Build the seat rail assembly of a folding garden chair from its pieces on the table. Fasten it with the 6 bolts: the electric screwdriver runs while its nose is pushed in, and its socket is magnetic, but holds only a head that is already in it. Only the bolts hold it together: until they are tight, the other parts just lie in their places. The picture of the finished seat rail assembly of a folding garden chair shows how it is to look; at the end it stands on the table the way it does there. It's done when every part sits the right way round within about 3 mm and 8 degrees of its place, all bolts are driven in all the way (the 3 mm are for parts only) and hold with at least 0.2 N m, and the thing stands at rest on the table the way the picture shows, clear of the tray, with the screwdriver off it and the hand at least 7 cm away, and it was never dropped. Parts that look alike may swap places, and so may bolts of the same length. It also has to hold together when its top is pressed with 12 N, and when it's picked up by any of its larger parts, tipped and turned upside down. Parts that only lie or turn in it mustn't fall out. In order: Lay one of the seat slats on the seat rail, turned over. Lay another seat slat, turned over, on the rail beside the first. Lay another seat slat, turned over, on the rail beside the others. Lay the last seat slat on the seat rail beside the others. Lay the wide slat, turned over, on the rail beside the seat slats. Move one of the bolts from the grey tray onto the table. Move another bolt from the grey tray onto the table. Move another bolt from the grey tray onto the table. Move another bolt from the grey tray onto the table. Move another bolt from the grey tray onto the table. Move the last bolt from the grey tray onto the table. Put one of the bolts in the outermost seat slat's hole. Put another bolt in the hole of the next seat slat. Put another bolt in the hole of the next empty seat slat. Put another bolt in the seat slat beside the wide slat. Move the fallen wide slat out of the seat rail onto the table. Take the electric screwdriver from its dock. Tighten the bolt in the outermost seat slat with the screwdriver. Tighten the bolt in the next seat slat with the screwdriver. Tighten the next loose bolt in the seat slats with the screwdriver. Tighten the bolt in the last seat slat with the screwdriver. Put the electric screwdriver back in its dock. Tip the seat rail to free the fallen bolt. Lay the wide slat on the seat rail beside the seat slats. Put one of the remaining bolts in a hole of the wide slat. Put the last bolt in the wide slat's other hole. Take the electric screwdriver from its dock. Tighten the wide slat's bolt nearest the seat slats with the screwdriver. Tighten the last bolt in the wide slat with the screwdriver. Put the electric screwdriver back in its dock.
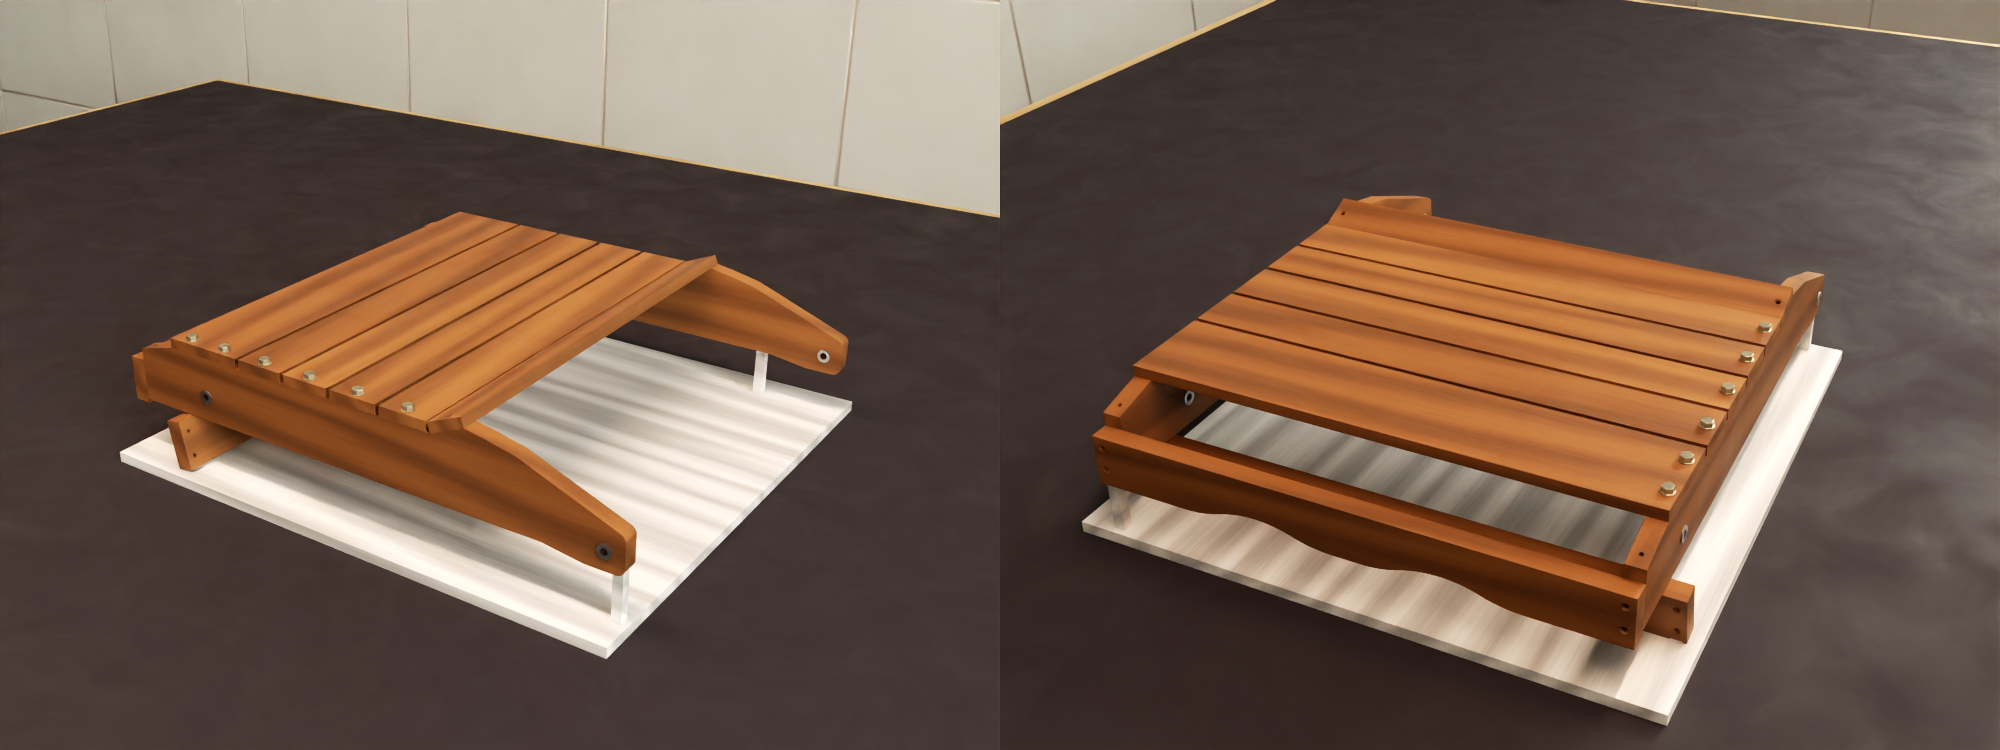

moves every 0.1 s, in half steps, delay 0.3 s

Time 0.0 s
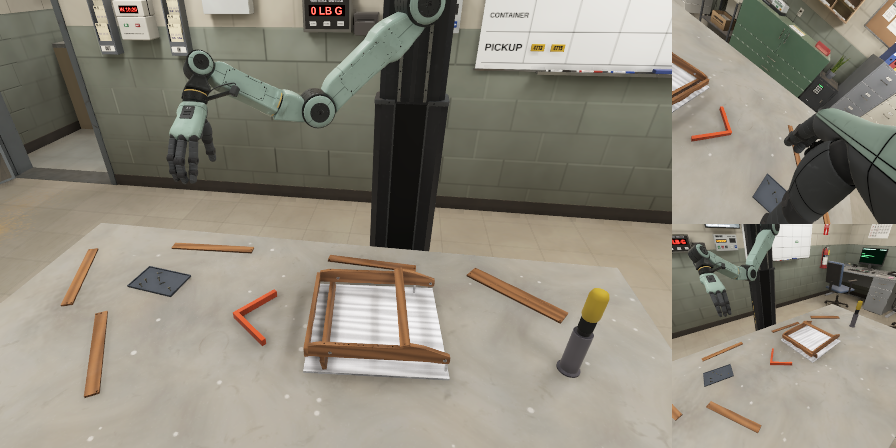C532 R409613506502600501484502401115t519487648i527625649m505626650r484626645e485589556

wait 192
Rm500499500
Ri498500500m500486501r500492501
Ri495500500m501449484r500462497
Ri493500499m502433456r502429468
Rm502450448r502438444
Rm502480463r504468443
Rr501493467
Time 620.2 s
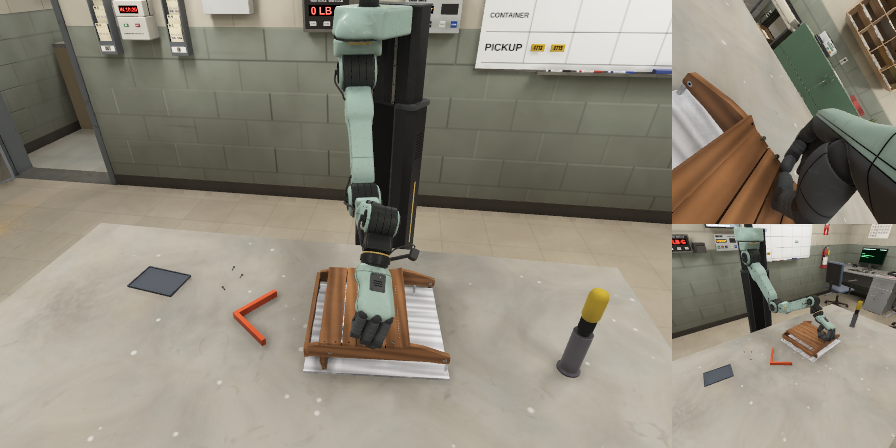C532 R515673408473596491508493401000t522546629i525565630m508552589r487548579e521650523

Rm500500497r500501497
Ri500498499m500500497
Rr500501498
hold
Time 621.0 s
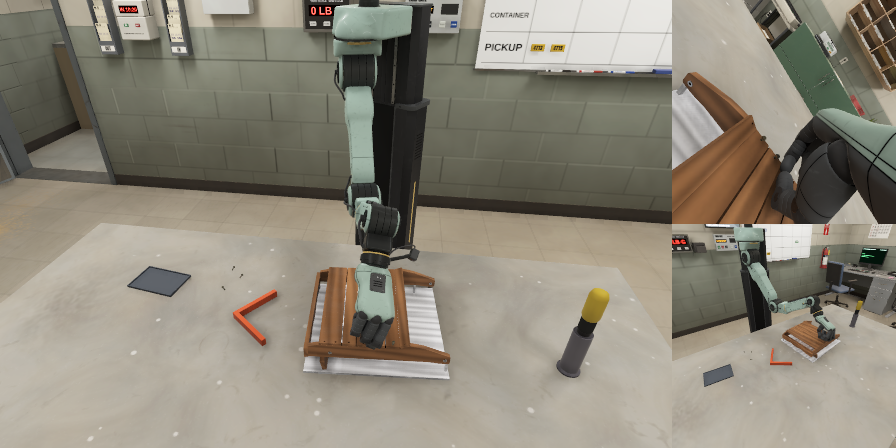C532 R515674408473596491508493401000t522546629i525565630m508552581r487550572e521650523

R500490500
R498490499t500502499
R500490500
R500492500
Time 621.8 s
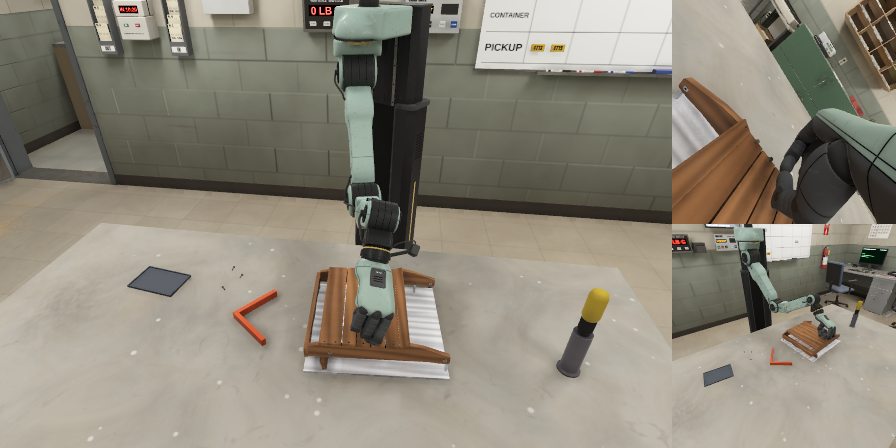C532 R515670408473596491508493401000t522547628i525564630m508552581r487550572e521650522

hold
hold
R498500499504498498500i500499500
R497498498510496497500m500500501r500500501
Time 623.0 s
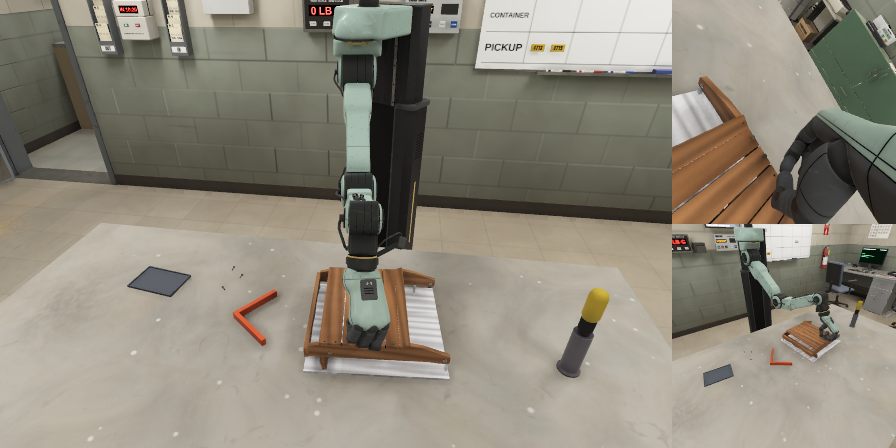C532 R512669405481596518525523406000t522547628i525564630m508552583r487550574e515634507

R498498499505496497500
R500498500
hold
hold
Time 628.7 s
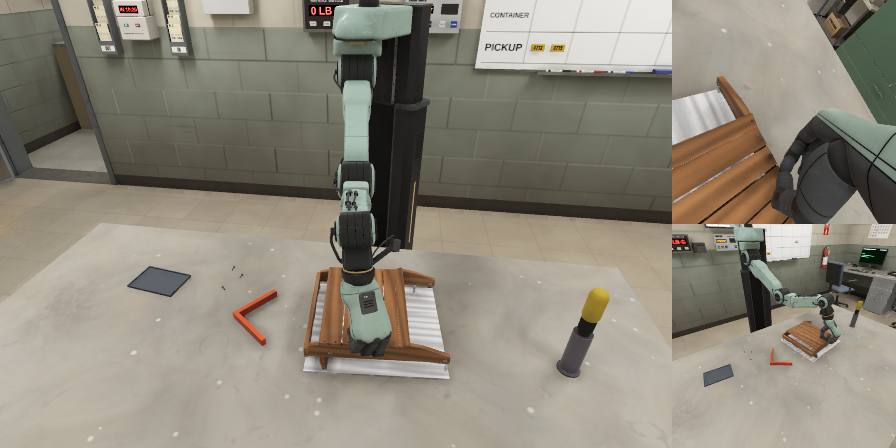C532 R513671405484594530533534412000t522547629i525564630m509553585r487549575e513622499

R500502500
R498504499
hold
hold
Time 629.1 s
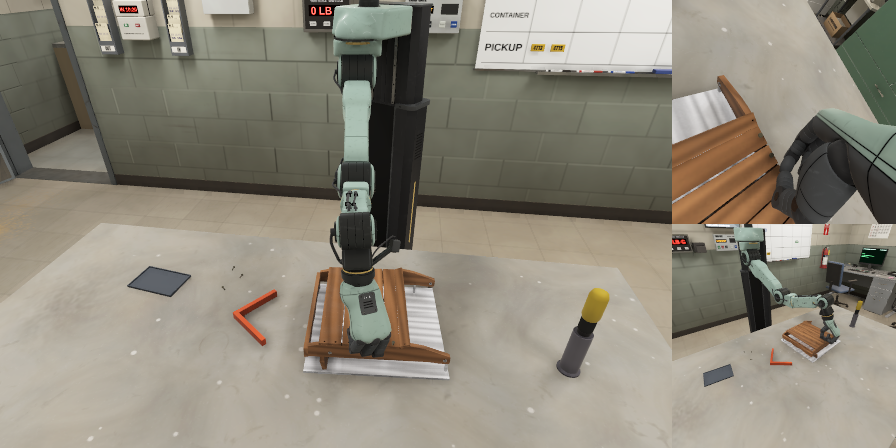C532 R513672406484594530533534412000t522547629i525564630m508553584r487549575e513622499

hold
hold
hold
hold
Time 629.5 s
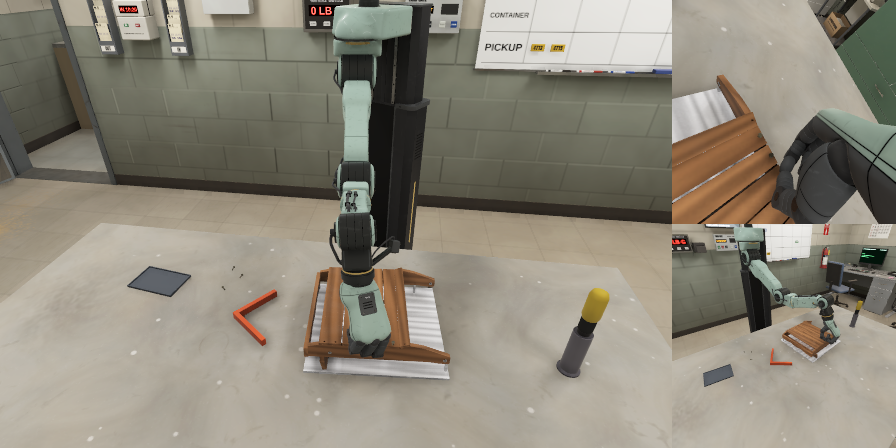C532 R513672405484594530533534412000t522547629i525563630m508552584r487549575e513622499

Rt500499500
Ri500501500
Rt500498500i499504500m500500501r500500501
Rt500496500i499505500m500500502r500500502
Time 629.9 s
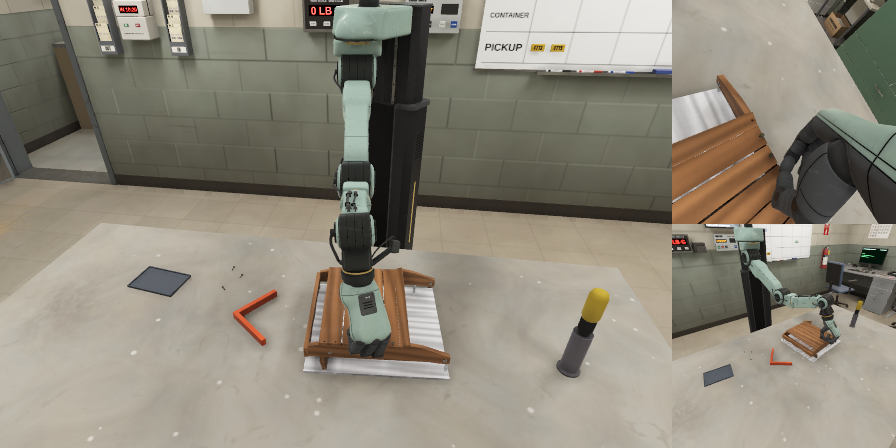C532 R513672405484594530533534412000t522547629i525563630m508553584r487549575e513622499

Rt500495500i499506500
Rt500495500i499507501m500500502r500500502
Rt500497500m500500503r500499502
Ri500502501
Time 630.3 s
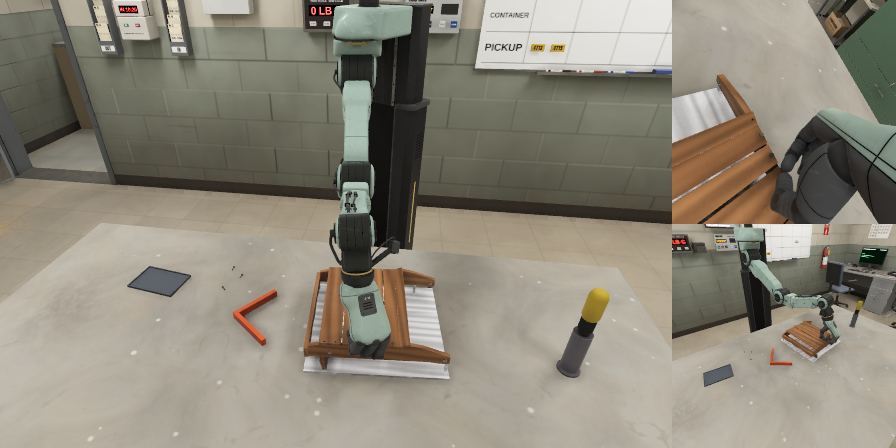C532 R513672406484594530533534412000t522545629i525566630m508552585r487549576e513622499

Rr500500502
hold
hold
hold
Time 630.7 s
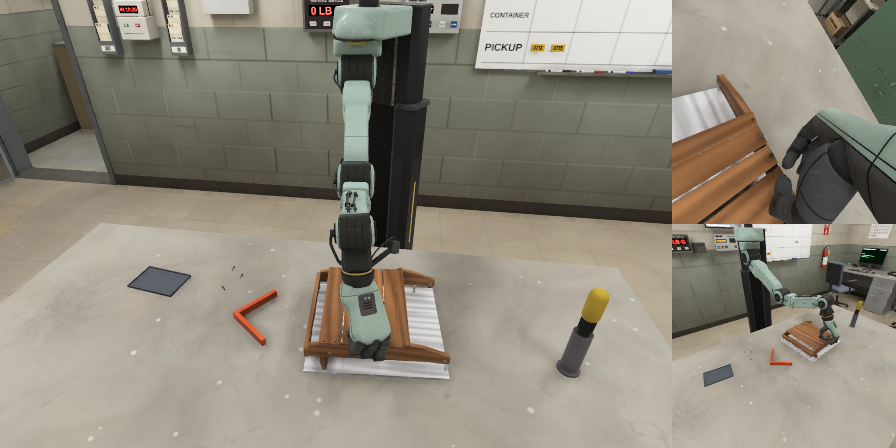C532 R513672406484594530533534412004t522540629i524573631m508552589r487548578e513622499

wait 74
R500496500
R500488500
R496478499
R485470496
R478470493
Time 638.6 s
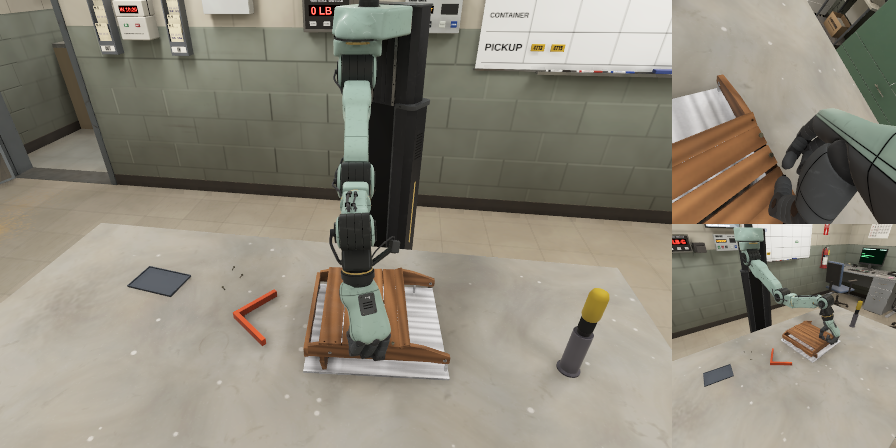C532 R513672405484594530533534412004t522540629i524573631m508552589r487549580e513622499

R479478491
R484488495
hold
hold
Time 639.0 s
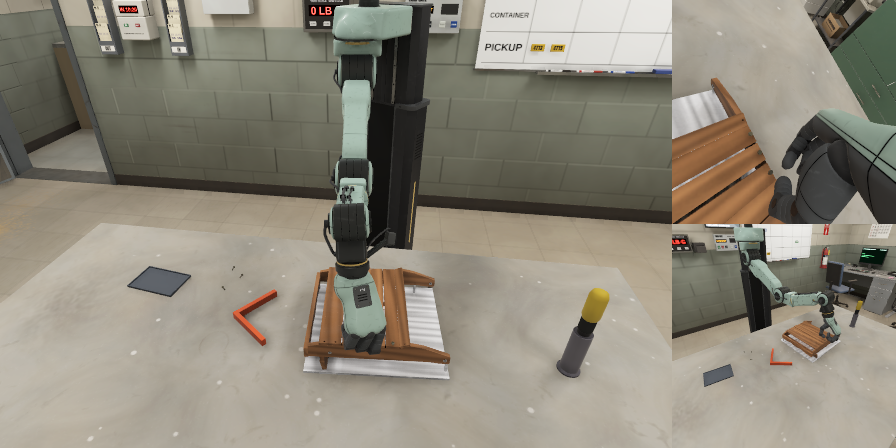C532 R509666404484594530533534412004t522540629i524573631m508552589r487549580e512620497

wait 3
R500498500
hold
hold
R500500500
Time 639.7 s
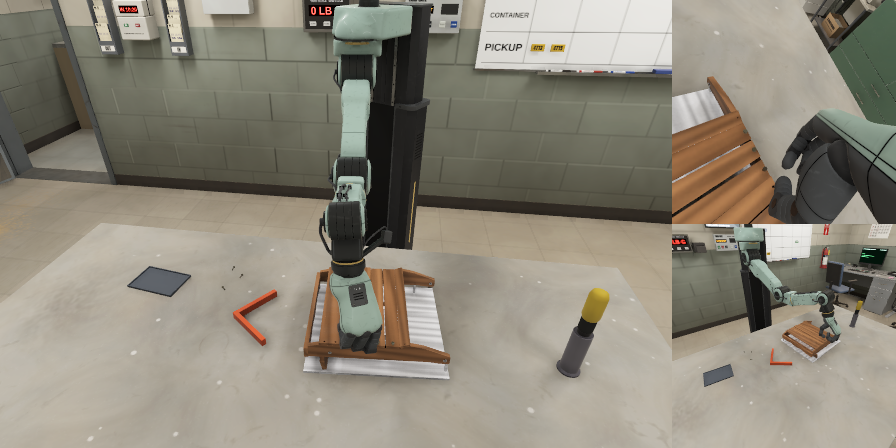C532 R508665404484594530533534412004t522540629i524573631m508552589r487549580e511618497

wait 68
R500500510497502500500t500496500i499504500
R501500524493506499500t500493500i499508499
R503502538491508498500t500492500
R503504548490508497500t500495500
R503504551490508497500
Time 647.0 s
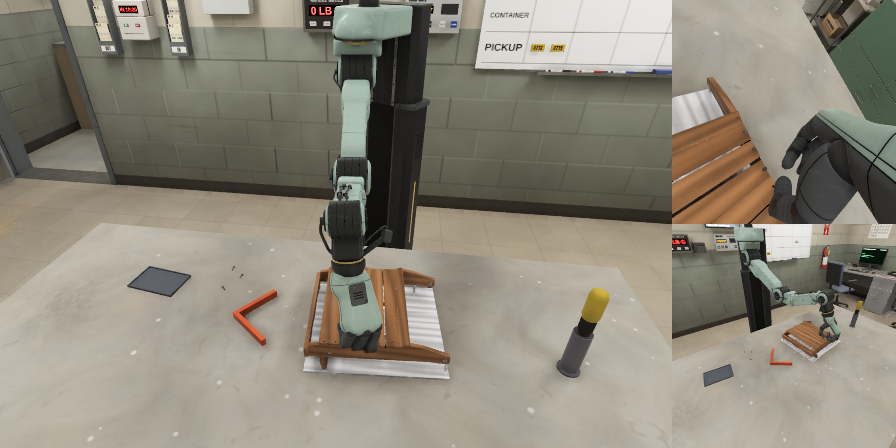C532 R508664404484594530533534412004t522540629i524573631m508552589r487549580e511620497

R503504554488510496500
R504504562488512496500
R505506571488512496500
R504504575485512496500
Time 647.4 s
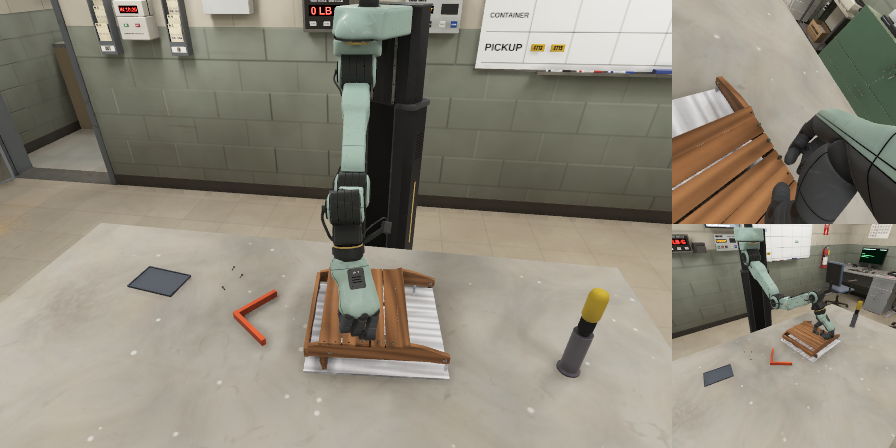C532 R509665414487597522527524407016t522532628i523580630m508552589r487549580e511635508

R506504579484514495500
R507504585482516493500
R507506590481516495500
R508506596481516495500
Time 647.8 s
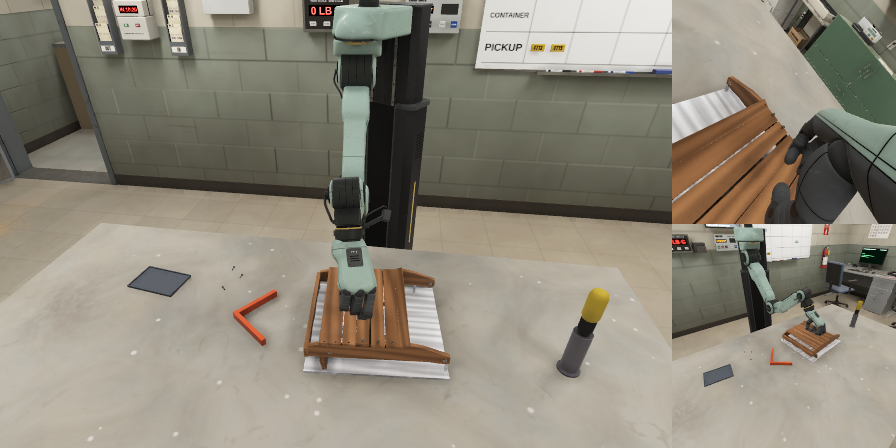C532 R510666428492599511519512403016t522532628i523580630m508552589r487549580e512651524

R508506596479516494500
R506506592481516492500
R506506582484514495500
R506506566487512497500
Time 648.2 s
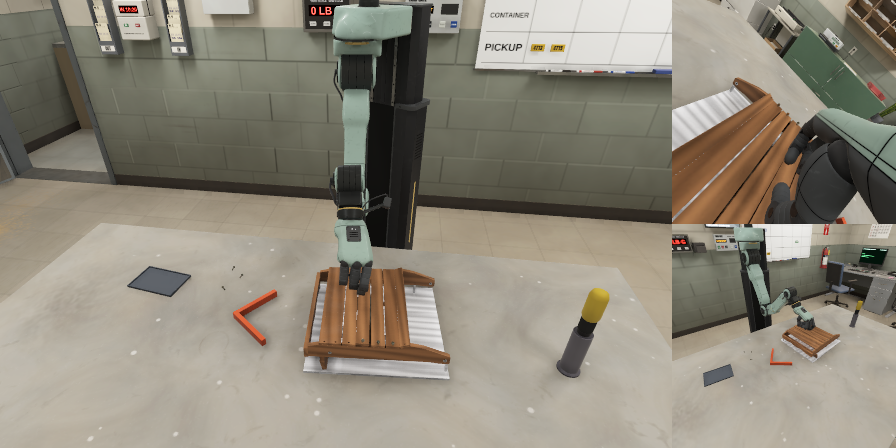C532 R512667447496600495507495400016t522532628i523580630m508552589r487549580e514665548

R503506544491508498500
R503504525495504496500
R501502511498502499500
hold
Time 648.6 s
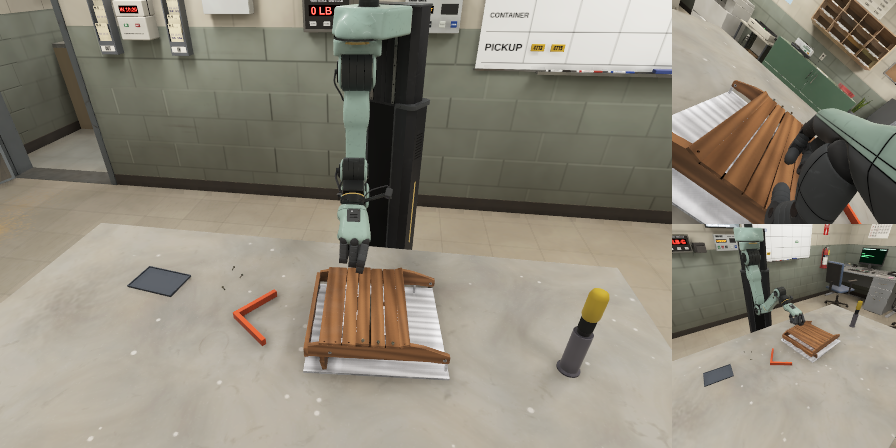C532 R513668463499598482497482402016t522531628i523580630m508552589r487549580e516672573

hold
R500500500
hold
hold
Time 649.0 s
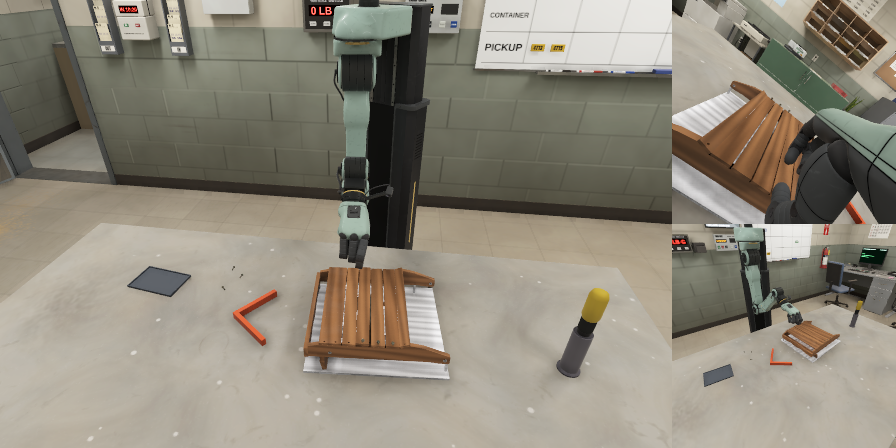C532 R514668468499598479493479403016t522531628i523580630m508552589r487549580e517672578

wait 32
R506504499
R513512500
R516518500
R514518498
R510516497
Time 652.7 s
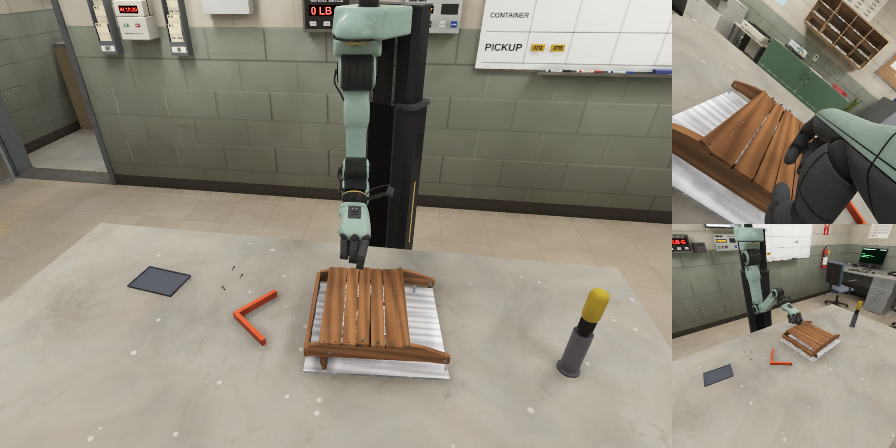C532 R514669468499598479494479402016t522531628i523580630m508552589r487549580e517672578

R504514498
R500508497
R498504496
R499502494
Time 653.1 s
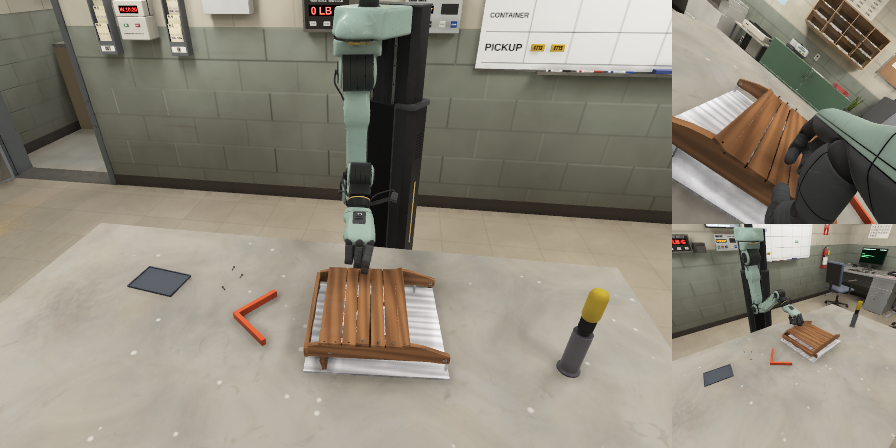C532 R517673468499598479494479402016t522531628i523580630m508552589r487549580e517672580

hold
R500500497
R500500497
hold
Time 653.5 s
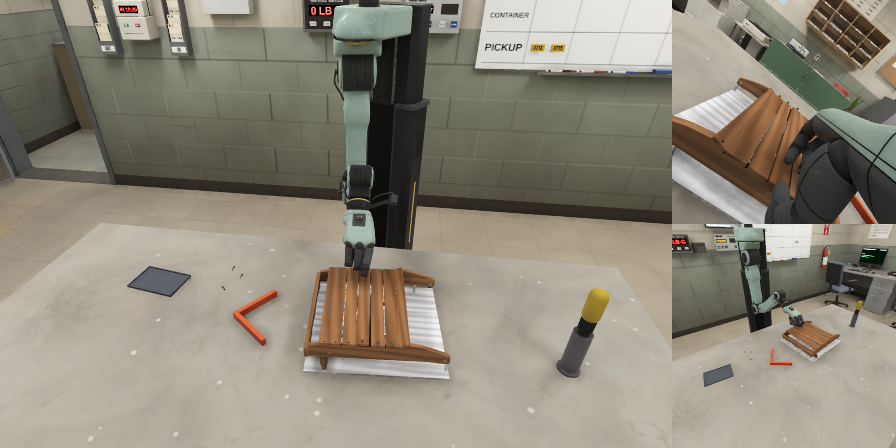C532 R517674467499598479493479402016t522531628i523580630m508552589r487549580e517672580

hold
hold
hold
hold
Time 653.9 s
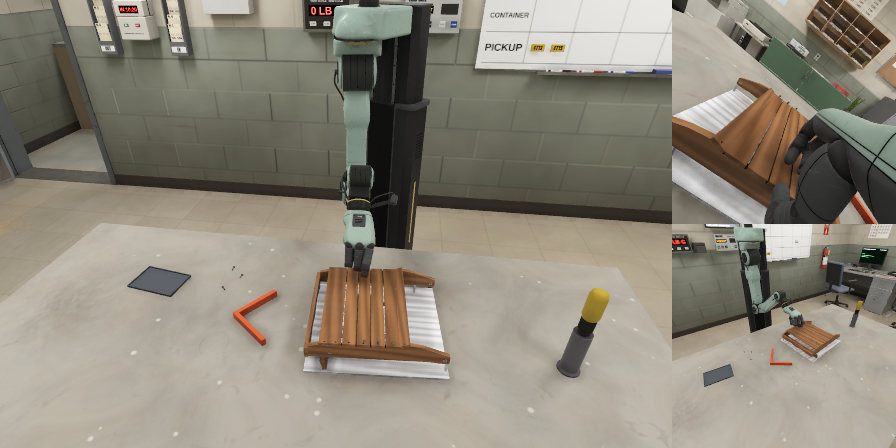C532 R517674466499598479494479402016t522531629i523580630m508552589r487549580e517672580

hold
hold
hold
R499500502
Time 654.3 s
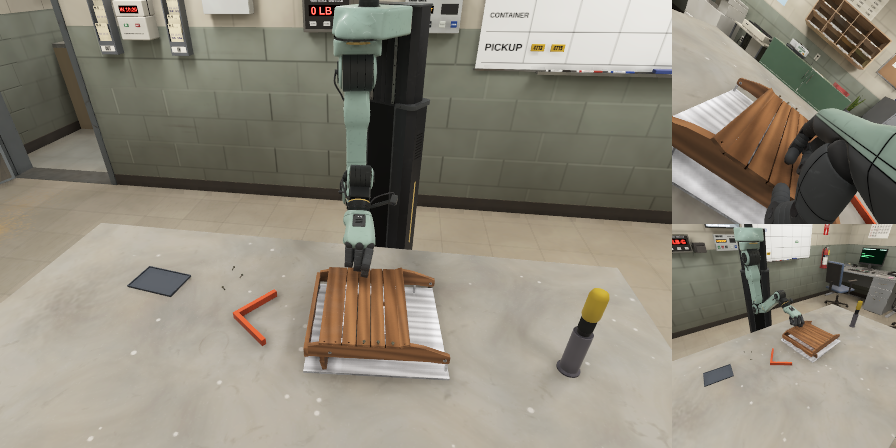C532 R517674466499598479494479402016t522531629i523580630m508552589r487549580e517672580

R499500504
R497494507
R491488508
R488486506
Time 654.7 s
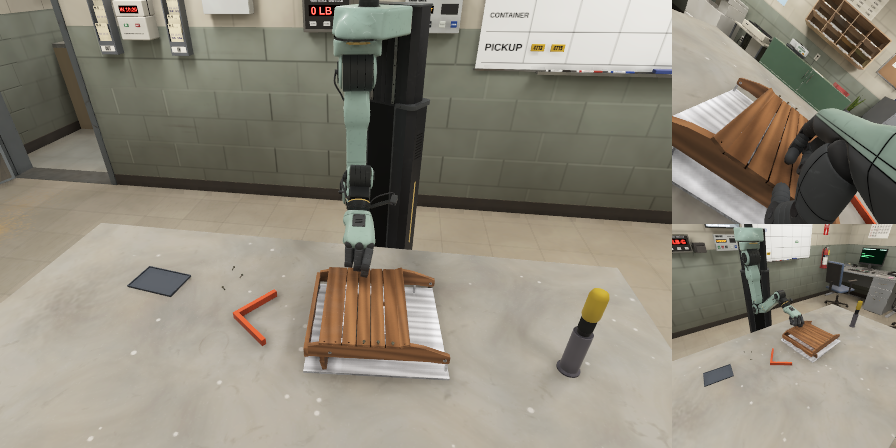C532 R517674466499598479493479402016t522531629i523580630m508552589r487549580e517672580

R488486503
R492490501
R497496500501500498500
hold
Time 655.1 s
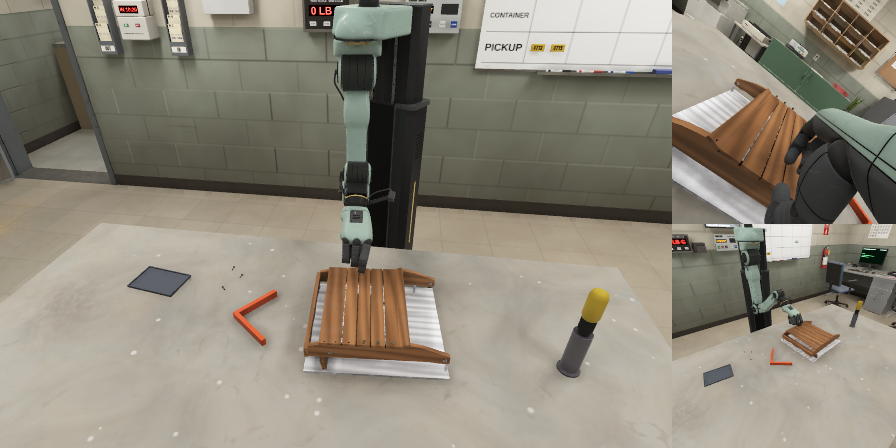C532 R515671468499598479494479402016t522531629i523580630m508552589r487549580e517672580

hold
hold
hold
hold
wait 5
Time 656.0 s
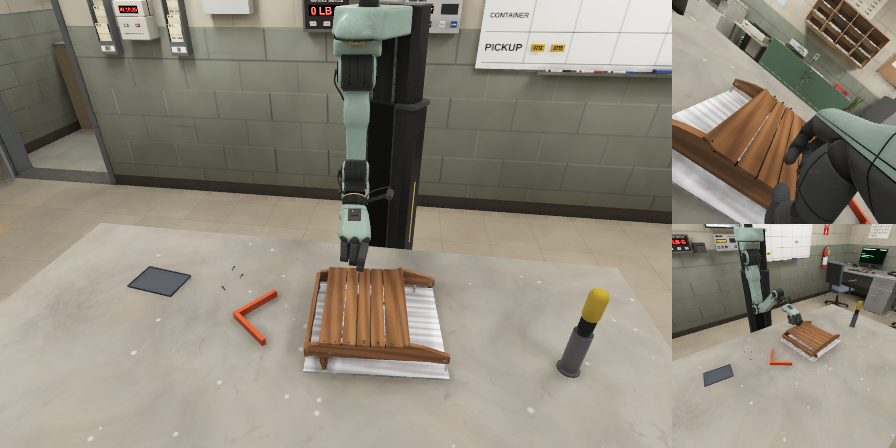C532 R514670468500598479493479402016t522531629i523580630m508552589r487549580e517672579

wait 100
R499498489
R500496472
R498492445
R497492421
R497494408503500500500
R498498403504500501500
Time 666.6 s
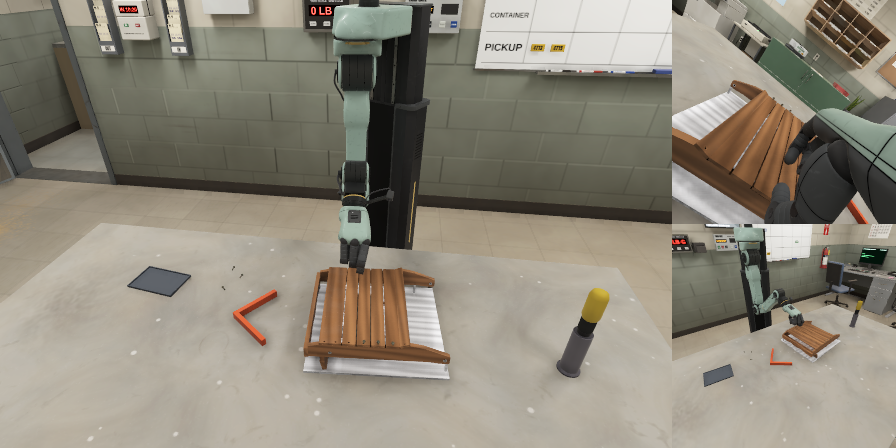C532 R514670464500598479493479402016t522531629i523580630m508552589r487549580e517672576

R499502402504500501500
R499504402506500499500
R498504406504500498500
R496504415503500500500
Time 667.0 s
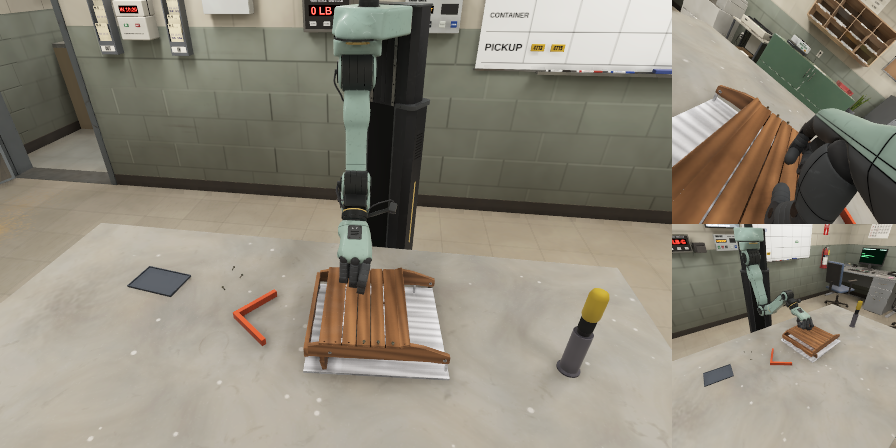C532 R513669446500598482494482402016t522531629i523580630m508552589r487549580e516668557

R497506436503500500500
R498508458
R499512479
R499514494
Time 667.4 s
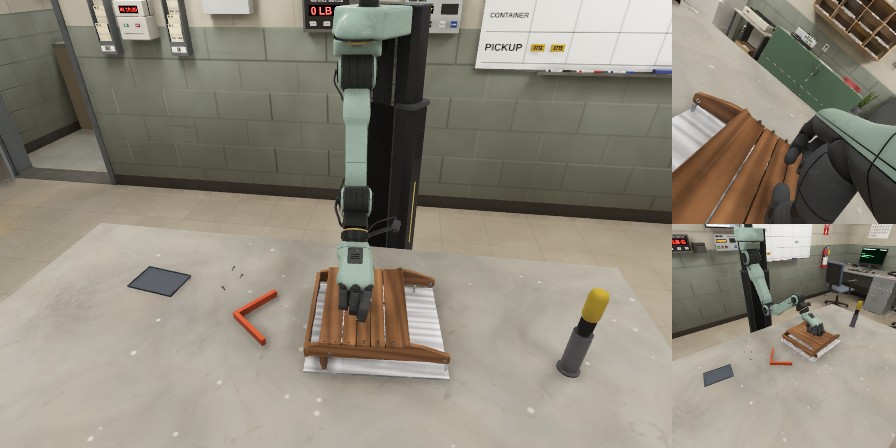C532 R513670423500599487494487401016t522531628i523581630m508552589r487549580e515660538

R500512500
R500508500
hold
R499504502
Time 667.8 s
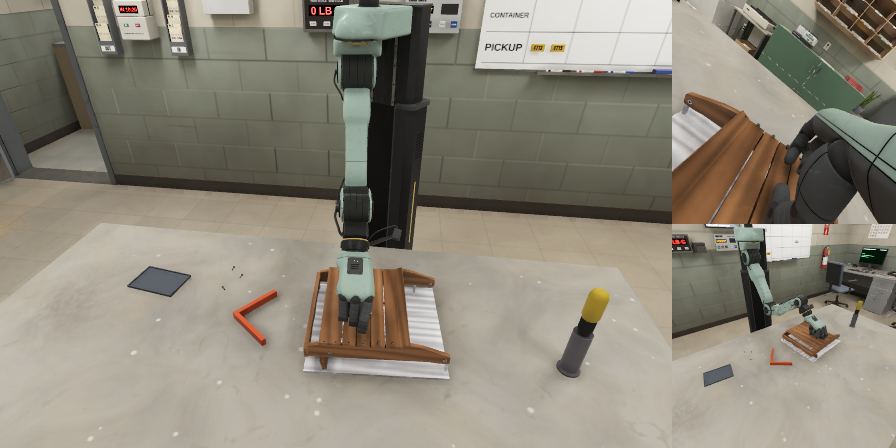C532 R513673419501599488494488401016t522531628i523581630m508552589r487549580e515658534

hold
hold
hold
hold
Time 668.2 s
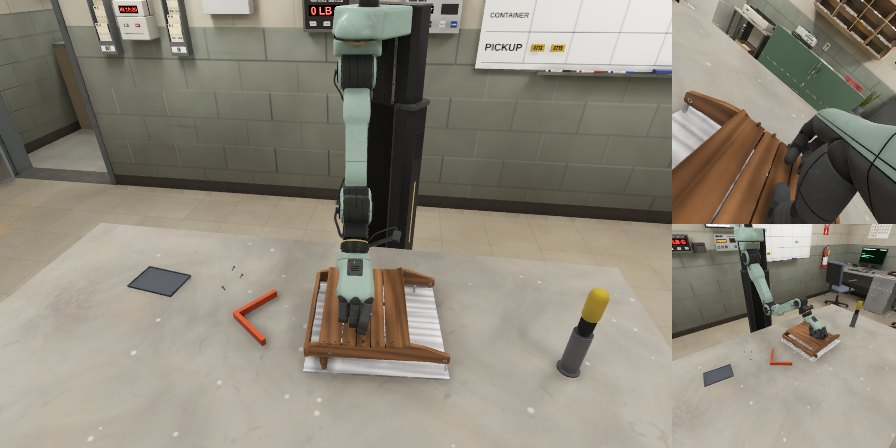C532 R513674419501599487494487401016t522532628i523581630m508552589r487549580e515658535

hold
Rt501500501
hold
hold
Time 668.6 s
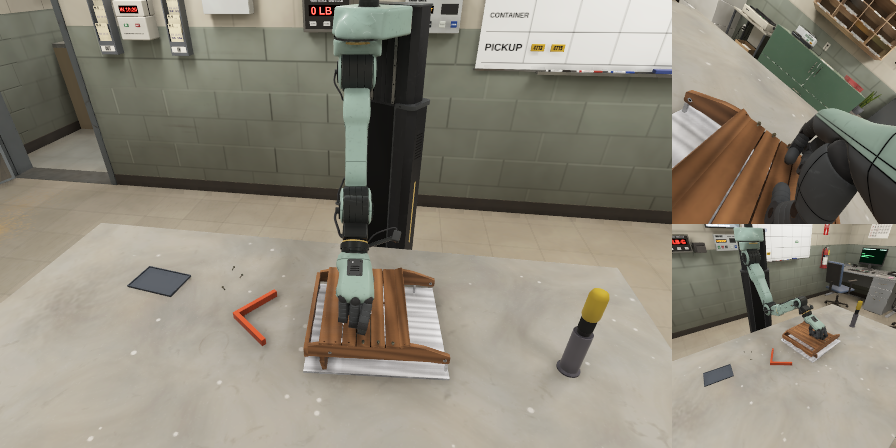C532 R513674419501599487494487401016t522532628i523581630m508552589r487549580e515658535

R500496500
R497488500
R490478500
R482472501
